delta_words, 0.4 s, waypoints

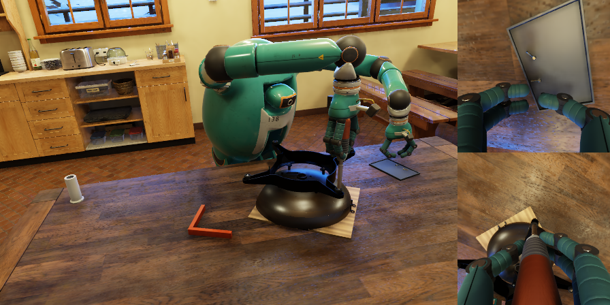R 256 351 746, 0 100 -1, -77 0 -63, 18, tips 0 -19 146, 12 16 146, -12 17 146. L 599 576 1133, 14 99 8, -99 15 -3, 11, tips 0 14 129, 12 -13 131, -12 -13 131. Base. Camera 614, -3 41 91, 100 8 0

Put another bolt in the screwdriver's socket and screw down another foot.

R right 1 down 3 tipaway 0 close 15t500519492i500487495m500482493 L right 0 close 1t500500500i500500500m500499500 B500500500
